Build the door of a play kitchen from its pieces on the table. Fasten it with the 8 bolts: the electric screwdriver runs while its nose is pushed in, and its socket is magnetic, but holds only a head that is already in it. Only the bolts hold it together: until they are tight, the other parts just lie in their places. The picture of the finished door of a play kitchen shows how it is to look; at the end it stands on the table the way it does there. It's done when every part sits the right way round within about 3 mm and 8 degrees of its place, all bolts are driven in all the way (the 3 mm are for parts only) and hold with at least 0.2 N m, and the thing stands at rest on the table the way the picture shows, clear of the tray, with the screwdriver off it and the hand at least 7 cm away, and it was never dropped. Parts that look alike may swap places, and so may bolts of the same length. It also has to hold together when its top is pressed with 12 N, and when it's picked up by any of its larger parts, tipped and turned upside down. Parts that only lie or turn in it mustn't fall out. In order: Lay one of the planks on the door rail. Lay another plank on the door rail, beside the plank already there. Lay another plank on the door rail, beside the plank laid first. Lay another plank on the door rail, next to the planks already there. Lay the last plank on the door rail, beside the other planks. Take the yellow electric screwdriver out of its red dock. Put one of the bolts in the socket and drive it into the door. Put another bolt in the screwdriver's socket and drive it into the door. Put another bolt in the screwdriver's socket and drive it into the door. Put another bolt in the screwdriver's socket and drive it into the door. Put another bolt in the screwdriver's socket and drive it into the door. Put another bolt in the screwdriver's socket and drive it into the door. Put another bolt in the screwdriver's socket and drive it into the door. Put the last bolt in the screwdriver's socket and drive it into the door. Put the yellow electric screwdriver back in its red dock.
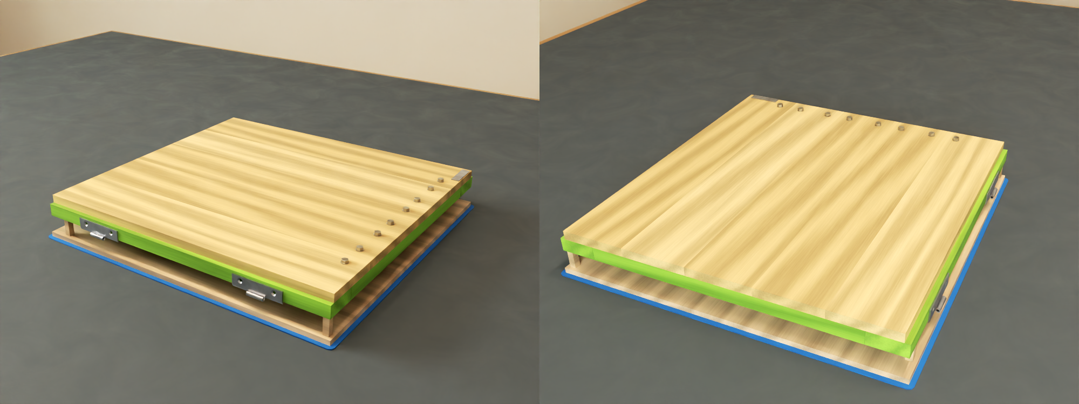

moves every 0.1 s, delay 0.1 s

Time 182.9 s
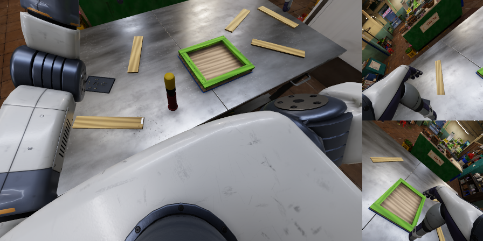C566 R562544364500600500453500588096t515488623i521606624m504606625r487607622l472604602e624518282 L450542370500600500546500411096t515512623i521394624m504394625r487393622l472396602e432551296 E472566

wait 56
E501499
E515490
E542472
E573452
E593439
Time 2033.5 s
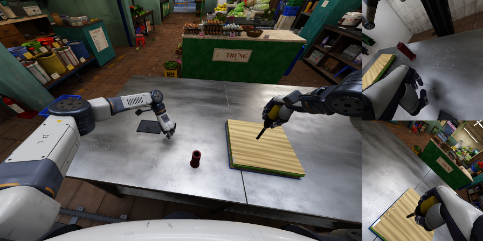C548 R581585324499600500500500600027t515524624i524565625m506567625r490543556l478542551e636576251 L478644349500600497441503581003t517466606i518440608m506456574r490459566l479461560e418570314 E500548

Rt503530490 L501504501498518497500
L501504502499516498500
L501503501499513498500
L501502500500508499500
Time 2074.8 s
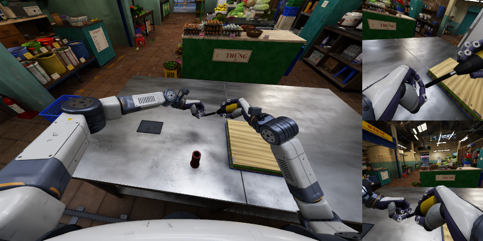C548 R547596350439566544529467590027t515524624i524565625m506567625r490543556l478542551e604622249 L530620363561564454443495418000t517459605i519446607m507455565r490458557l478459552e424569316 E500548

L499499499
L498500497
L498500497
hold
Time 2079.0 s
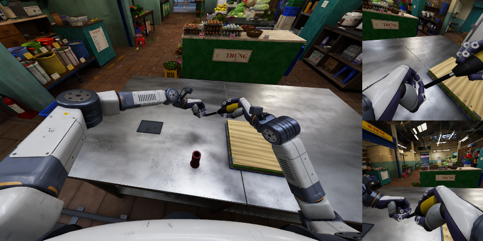C548 R547595350439566544529467590027t515524624i524564625m506566625r490543556l478542551e605621249 L531618362559568456446493416000t515457605i519448607m507455563r490457556l478458551e424563317 E500548

Lt504490494
R499500500
hold
hold
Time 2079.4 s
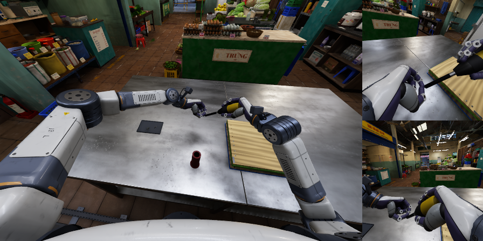C548 R548595349439566544529467590027t515524624i524565625m506566625r490543556l478542551e605621249 L530619362559568456446493416000t516457606i520448608m507455563r490457556l478458551e424563317 E500548

hold
hold
hold
hold
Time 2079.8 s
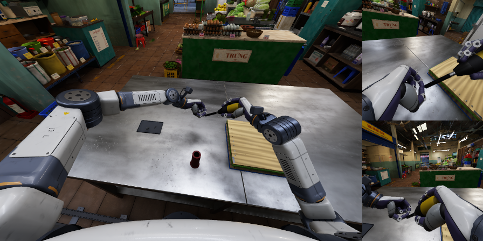C548 R548595349439566544529467590027t515524624i524565625m506566625r490543556l478542551e605621249 L530619362559568456446493416000t516457606i520448608m507455563r490457556l478458551e424563317 E500548

Lt503491495
L500499499t503494496i501507496
L499501500t503495497i501505497
L498503501t503496498i501504498
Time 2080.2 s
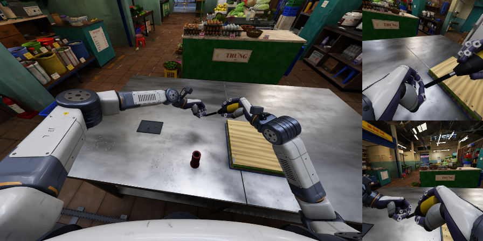C548 R547595350439566544529467590027t515524624i524565625m506566625r490543556l478542551e605621249 L530619362559568456446493416000t516457606i520449608m507455563r490457556l478458551e424564317 E500548

L497504502t502497498i500503498m500500501
L496505503t502498499r500500501l501501501
Rt503530490 L496505503i500503499m500500502r500500502l501501502
L496505503i500502499m500500503r500501503
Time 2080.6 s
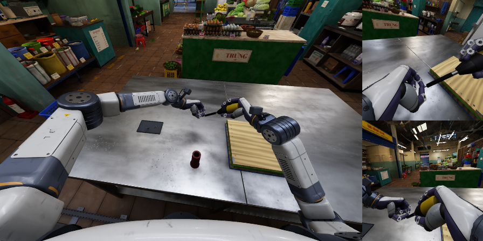C548 R547595350439566544529467590027t515524624i524565625m506566625r490543556l478542551e605621249 L529621363559568456446493416000t516457606i519448608m507455564r490458557l479459552e423565317 E500548

L495505504t502498499l500501502
L495505504m500501503r500501502l500501502
L495505503
L497504501t502498500m500500502r500500502l501500501
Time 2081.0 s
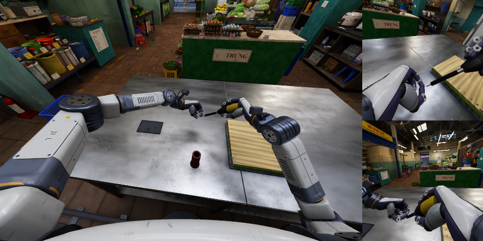C548 R547595350439566544529467590027t515524624i524565625m506566625r490543556l478542551e605621249 L527623365559568456446493416000t516457606i519448608m507456568r490459560l478460554e423568316 E500548

Ll501500501
Lm500500501
Lm500500501l500500501
Rt504530490
Lr500501501
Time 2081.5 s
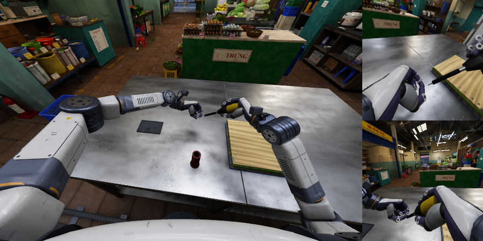C548 R547595350439566544529467590027t515524624i524565625m506566625r490543556l478542551e605621249 L527623365559568456446493416000t516457606i519448608m507456569r490459561l479460556e423568316 E500548

Lm500500501
hold
hold
Lt502499500
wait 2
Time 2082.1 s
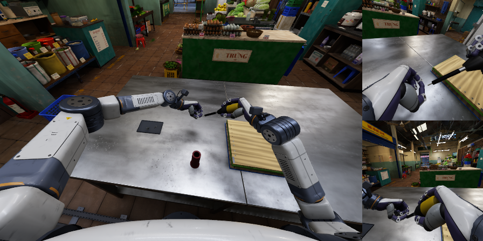C548 R547595350439566544529467590027t515524624i524565625m506566625r490543556l478542551e605621249 L527623365559568456446493416000t516457606i519448608m507456570r490459562l479460556e423568316 E500548

hold
hold
hold
hold
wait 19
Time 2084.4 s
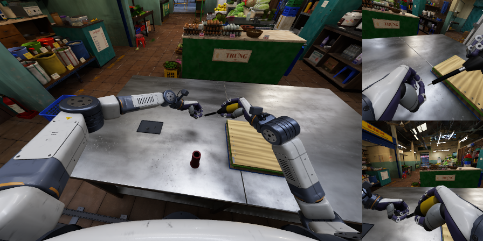C548 R547595350439566544529467590027t515524624i524565625m506566625r490543556l478542551e605621249 L527623365559568456446493416000t516457606i519448608m507456570r490459562l479460556e423568316 E500548

hold
hold
Rt503530490
hold
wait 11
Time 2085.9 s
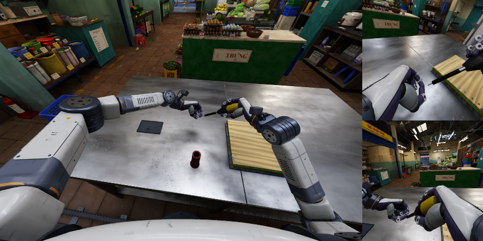C548 R547595350439566544529467590027t515524624i524565625m506566625r490543556l478542551e605621249 L527623365559568456446493416000t516457606i519448608m507456570r490459562l479460556e423568316 E500548

hold
hold
hold
hold
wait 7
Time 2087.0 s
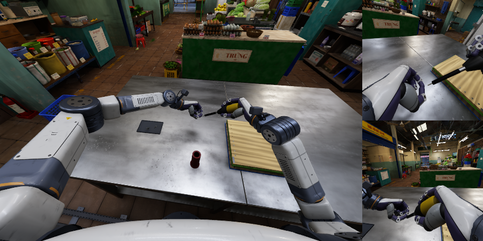C548 R547595350439566544529467590027t515524624i524565625m506566625r490543556l478542551e605621249 L527623365559568456446493416000t516457606i519448608m507456570r490459562l479460556e423568316 E500548

hold
R502497498 L492500503t502500500i500501499m499500501l500501501
R505493496 L479502507500499501500t502504500i500497499m499500502r500500502l500500502
R507492495499498498500 L465500504499497502500t501508501i499493500l500501503
R508494497497497495500 L455496495498494505500t501509502i499493500m500500502r500500502e463476492
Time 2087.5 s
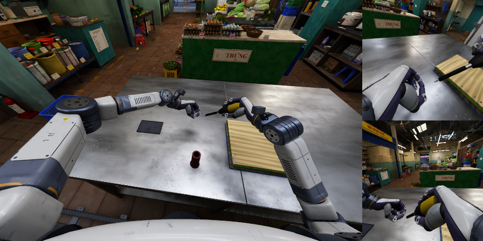C548 R549593348439567543527467590027t515524624i524565625m506566625r490543556l478542551e607620248 L519624367559568457447492415000t517461606i519445608m506456571r490460564l479460558e418568314 E500548

R509497499496496493500e518483507 L449491488498491507500t500506500m500500502r500500502
R509500499495495493500 L449489487498491508500m500500502l500500501
R509500499495495492500 L449488486498491508500i500499500m500500502
R508503499495495492500 L450492485498491508500
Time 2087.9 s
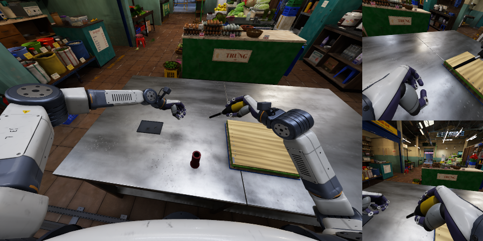C548 R552594348443574536519470593027t515524624i524565625m506566625r490543556l478542551e612615251 L500621363557573462458486410003t517466606i518440608m506456574r490460566l479461559e405555311 E500548

R508502501495495492500 L450489487498491508500
R508503501495495492500 L448488487497491508500
R508502500495495492500 L450490487497490509500
R508501500496495492500 L453494488498488510500e479474476
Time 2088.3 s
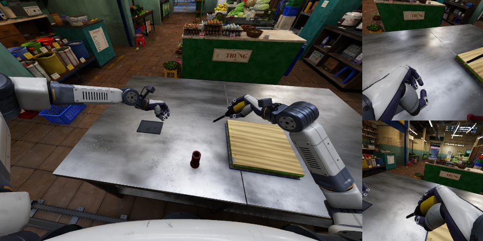C548 R556596348450583526509475596027t515524624i524565625m506566625r490543556l478542551e618608253 L479617357554578467474479406003t517466606i518440608m506457574r490460566l478461560e392540301 E500548

R508500500496495492500 L464500493499487511500e488480484
R508500500495495492500 L478506500499485512500e501485495
R508499501496496492500 L489510504500485512500e508491504
R508500501496495492500t502529490 L494512506500485512500e508502507
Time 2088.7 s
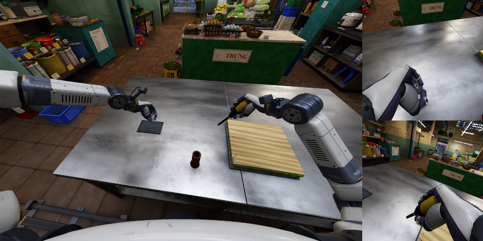C548 R560596347460590517499481598027t515524624i524565626m506566625r490543556l478542551e622600258 L465618356546586478500475403003t517466606i518440608m506457574r490460566l478461560e388530295 E500548

R508499501497495492500 L496512506501484511500e506511509
R507500500497495492500 L495513506501483511500e505518510
R507498500497495492500 L495513506501484511500e505520511
R508499500496495491500 L494513505501484511500e507522512
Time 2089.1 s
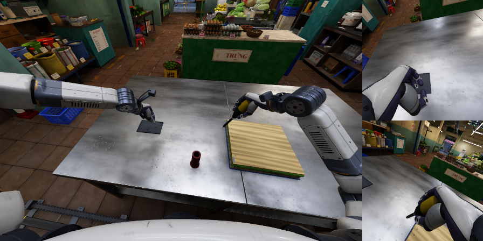C548 R564597347470595509490487599027t515524624i524565626m506566625r490543556l478542551e624596261 L462624359535593488526478406003t517466606i518440608m506457574r490460566l478461560e390537299 E500548

R508499501497496491500 L495513505501484511500e512518513
R507499500497495491500 L496513505501484511500
R507499500497495492500 L496513505501484511500
R508498500497495492500 L495512506501484512500
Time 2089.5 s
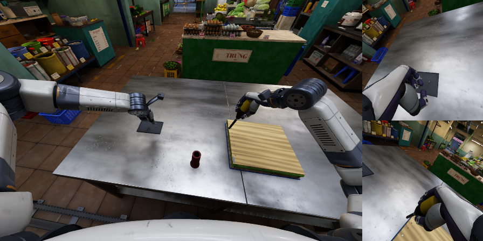C548 R567597347481598503481493598027t515524624i524565626m506566625r490543556l478542551e625592265 L460629361522597496550485415003t517466606i518440608m506457574r490460566l478461560e396542305 E500548

R507502500497495492500 L495513505500484512500
R507504500498496492500 L495513506500485511500
R505508500498497494500 L495516506500485511500
R503511500499498496500 L496520506501485510500
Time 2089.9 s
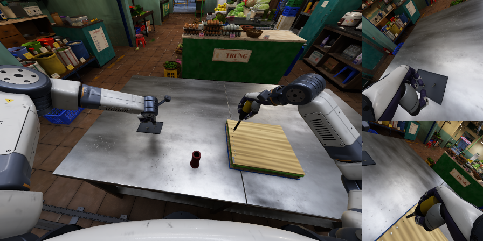C548 R571599347492600499475499597027t515524624i524565626m506566625r490543556l478542551e625590267 L457635364506600499570495428003t517466606i518440608m506456574r490460566l478461560e407545311 E500548

R501513500 L498523504501489508500e527514512
R500512500 L499525502500494505500
R500507499 L499519500
R499502499 L499510499
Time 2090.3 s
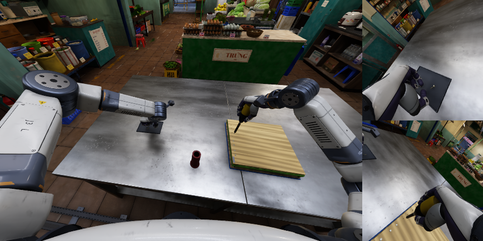C548 R571604347493600498474500597027t515524624i524565626m506566625r490543556l478542551e625591265 L456644365499600500577501436003t517466606i518440608m506456574r490460566l478461560e415550315 E500548

hold
R500499500
hold
hold
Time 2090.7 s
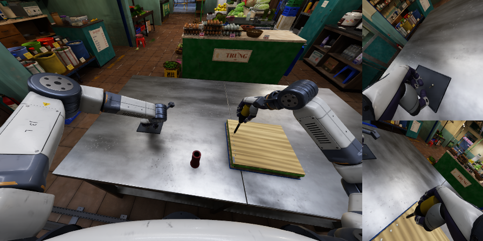C548 R571604347493600499474500597027t515524624i524565626m506566625r490543556l478542551e625591265 L456645365499600500577501436003t517466606i518440608m506456574r490460566l478461560e415551315 E500548

hold
hold
hold
hold
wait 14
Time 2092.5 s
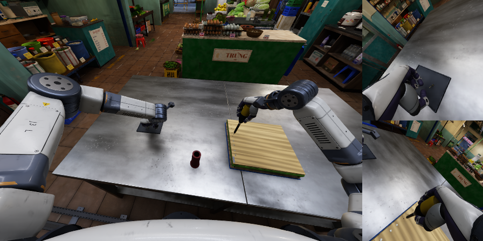C548 R571604347493600499474500597027t515524624i524565626m506566625r490543556l478542551e625591265 L456645365499600500577501436003t517466606i518440608m506456574r490460566l478461560e415551315 E500548

hold
hold
hold
hold
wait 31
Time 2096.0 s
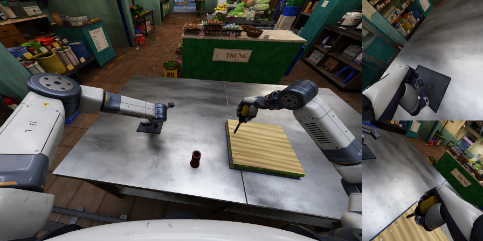C548 R571604347493600499474500597027t515524624i524565626m506566625r490543556l478542551e625591265 L456645365499600500577501436003t517466606i518440608m506457574r490460566l478461560e415551315 E500548

hold
hold
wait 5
R499499499
R498499497
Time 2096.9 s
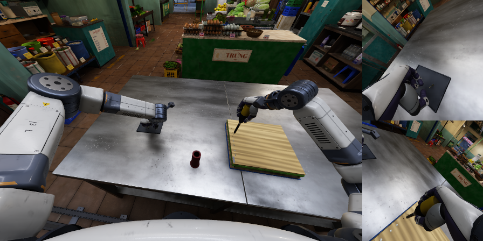C548 R571604347493600499474500597027t515524624i524565626m506566625r490543556l478542551e625591265 L456645365499600500577501436003t517466606i518440608m506456574r490460566l478461560e415551315 E500548

R498500495
R498501495
R498502496
R499502498
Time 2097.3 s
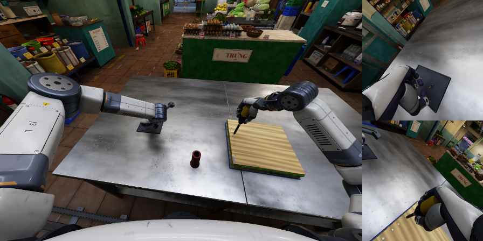C548 R570605346493600499474500597027t515524624i524565626m506566625r490543556l478542551e626591264 L456645365499600500577501436003t517466606i518440608m506456574r490460566l478461560e415551315 E500548

R500502499
R500502500
R500502500
R499503500
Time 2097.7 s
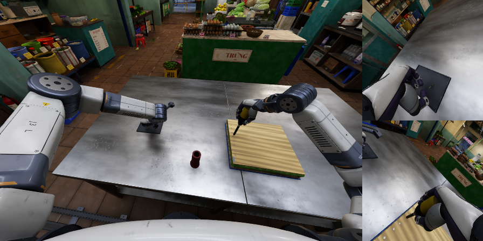C548 R570606345494600499474500597027t515524624i524565626m506566625r490543556l478542551e626592263 L456645365499600500577501436003t517466606i518440608m506457574r490460566l478461560e415551315 E500548

R499503500
R500499500
hold
R500499500
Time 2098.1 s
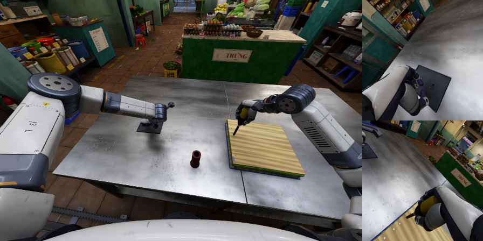C548 R570606345494600499474500597027t515524624i524565626m506566625r490543556l478542551e626592263 L456645365499600500577501436003t517466606i518440608m506456574r490460566l478461560e415551315 E500548

hold
hold
hold
hold
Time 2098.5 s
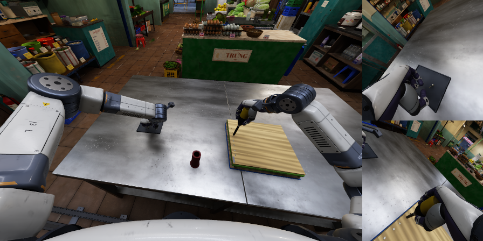C548 R570606345493600499474500597027t515524624i524565626m506566625r490543556l478542551e626592263 L456645365499600500577501436003t517466606i518440608m506456574r490460566l478461560e415551315 E500548

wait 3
R500499501
R500499504
R500500503
R501500497
R502500494501500500500
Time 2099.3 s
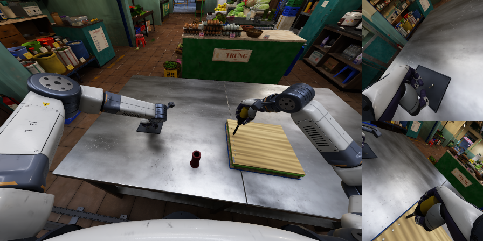C548 R570607346493600498474500597027t515524624i524565626m506566625r490543556l478542551e626592263 L456645365499600500577501436003t517466606i518440608m506457574r490460566l478461560e415551315 E500548

R500499500
R498499504
R499500499
R500500495
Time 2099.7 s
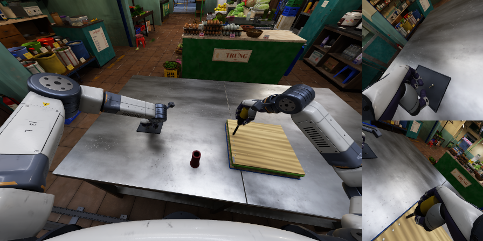C548 R570607345493600499474499597027t515524624i524565626m506566625r490543556l478542551e626592262 L456645365499600500577501436003t517466606i518440608m506456574r490460566l478461560e415551315 E500548

R499500500
R498500504
R500500499
R501500496
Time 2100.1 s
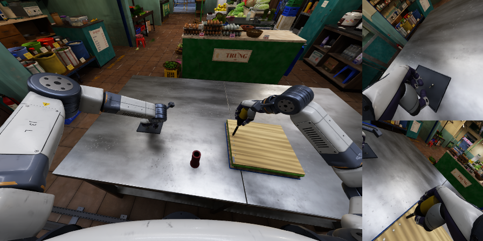C548 R570607345493600499474499597027t515524624i524565626m506566625r490543556l478542551e626592262 L456645365499600500577501436003t517466606i518440608m506457574r490460566l478461560e415551315 E500548

R499500501
R498500504
R499500499
R501500495
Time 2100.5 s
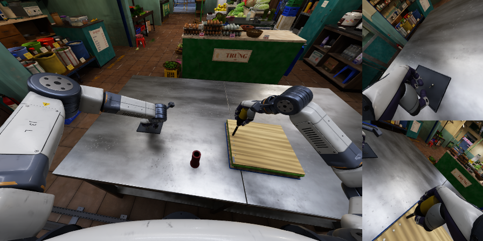C548 R569608346493600499474499597027t515524624i524565626m506566625r490543556l478542551e625593263 L456645365499600500577501436003t517466606i518440608m506457574r490460566l478461560e415551315 E500548

R499500500
R498500504
R499500499
R501500495
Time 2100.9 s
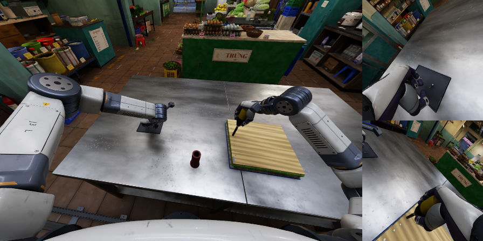C548 R569608346494600499474499597027t515524624i524565626m506566625r490543556l478542551e625593263 L456645365499600500577501436003t517466606i518440608m506456574r490460566l478461560e415551315 E500548

R499500500
R498500504
R499500499
R501500495
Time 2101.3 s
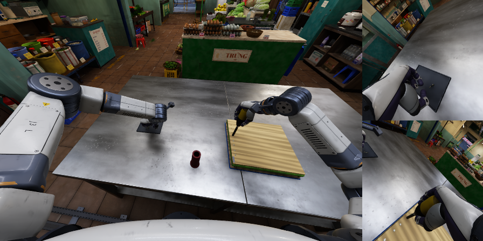C548 R569609345494600499474499597027t515524624i524565626m506566625r490543556l478542551e625593262 L456645365499600500577501436003t517466606i518440608m506456574r490460566l478461560e415551315 E500548

R502500498
R501500502
hold
hold
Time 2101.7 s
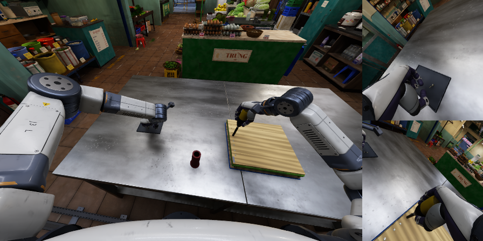C548 R570609345493600499474499597027t515524624i524565626m506567625r490543556l478542551e626593262 L456645365499600500577501436003t517466606i518440608m506457574r490460566l478461560e415551315 E500548

hold
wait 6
Rt503529490
Re504493499
hold
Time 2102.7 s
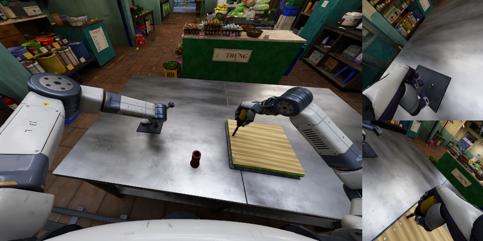C548 R570609345493600499474499597027t515524624i524565626m506567625r490543556l478542551e626592262 L456645365499600500577501436003t517466606i518440608m506456574r490460566l478461560e415551315 E500548

hold
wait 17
Ri499488496
hold
hold
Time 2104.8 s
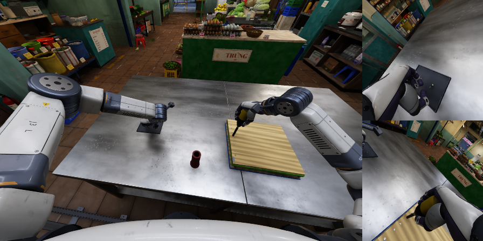C548 R570609345494600499474499597027t515524624i524565625m506566625r490543556l478542551e627591262 L456645365499600500577501436003t517466606i518440608m506457574r490460566l478461560e415551315 E500548

Ri498489496m499486494
Rt504529490
hold
Rm500487495
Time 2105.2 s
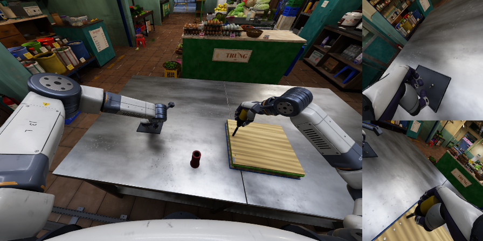C548 R570609345494600499474499597026t516524624i525565625m505566625r490543556l478542551e627591262 L456645365499600500577501436003t517466606i518440608m506457574r490460566l478461560e415551315 E500548

hold
Rt502529491
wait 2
Rm501487495
Rt501529490
hold
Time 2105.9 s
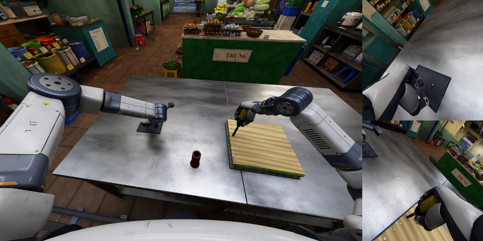C548 R570609345494600499474499597027t517524624i525565625m505566625r490543556l478542551e627591262 L456645365499600500577501436003t517466606i518440608m506457574r490460566l478461560e415551315 E500548

hold
hold
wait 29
R500502500
R500503500
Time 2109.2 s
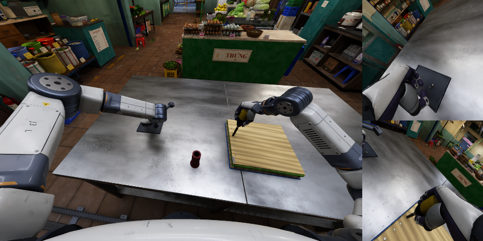C548 R570609345494600499474499597027t516524624i525565625m506566625r490543556l478542551e627591262 L456645365499600500577501436003t517466606i518440608m506456574r490460566l478461560e415551315 E500548

R500504500
R500504501
R500504501
R500504500
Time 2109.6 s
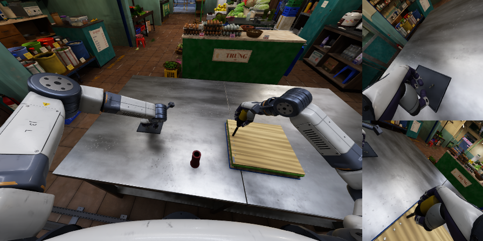C548 R570609346494600499474499597027t516524624i525565625m506566625r490543556l478542551e627591262 L456645365499600500577501436003t517466606i518440608m506456574r490460566l478461560e415551315 E500548

R500505500
hold
hold
R500505501
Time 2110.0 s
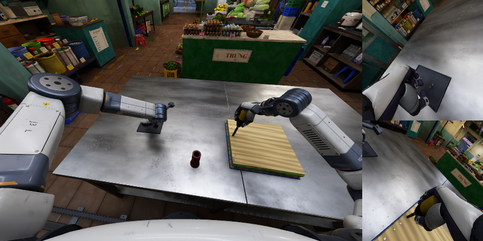C548 R570610346494600500474499597026t516524624i525565625m506566625r490543556l478542551e627591262 L456645365499600500577501436003t517466606i518440608m506456574r490460566l478461560e415551315 E500548

hold
R500505500
hold
R500505500
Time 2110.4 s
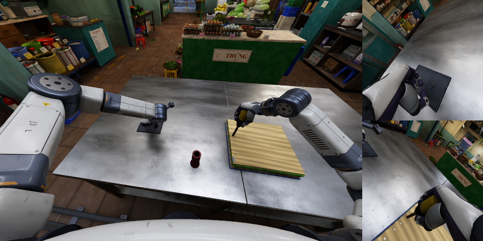C548 R570610346494600499474499597026t516524624i525565625m506566625r490543556l478542551e627591262 L456645365499600500577501436003t517466606i518440608m506456574r490460566l478461560e415551315 E500548

Ri497488497
hold
R500505500t501529490
R500506500i498488496
